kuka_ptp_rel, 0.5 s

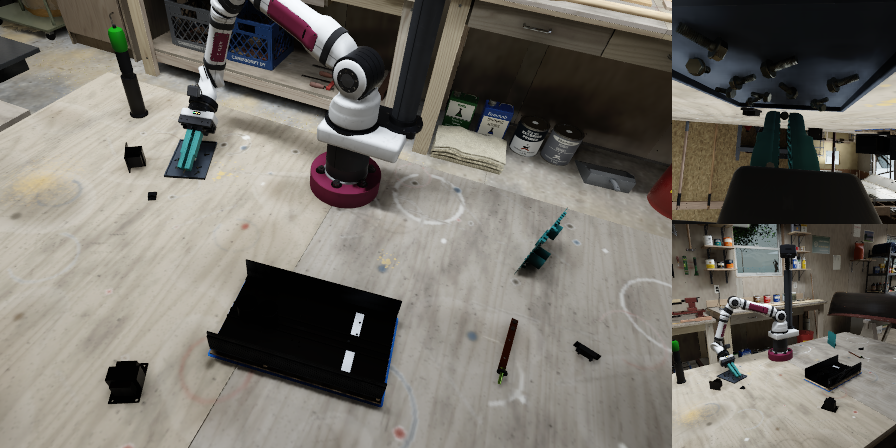R joints 100 64 96 35 83 -2, 132 -359 784, 85 18 -50, -20 98 1, 6. Camera 760 214 1432, -67 -20 -72, -36 93 8

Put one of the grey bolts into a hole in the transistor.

PTP_REL {A1 -17.64, A2 -9.20, A3 -7.37, A4 -22.79, A5 -7.78, A6 32.72}
GRIP(0.1)
